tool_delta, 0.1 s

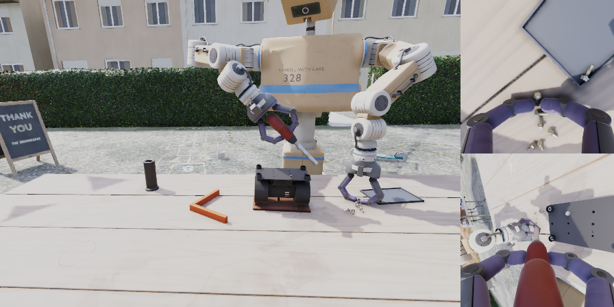R 167 155 692, 69 71 -14, -68 70 24, 23, tips 0 -20 130, 0 19 130. L 388 371 677, 0 100 -1, 77 -1 -63, 7, tips 0 12 127, 0 -11 127. Base. Camera 366, -1 28 96, 100 2 0

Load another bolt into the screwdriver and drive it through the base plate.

R501500500500500500485t500513493i500478486 L501500510501501500493t500489496i500517491 B500500500
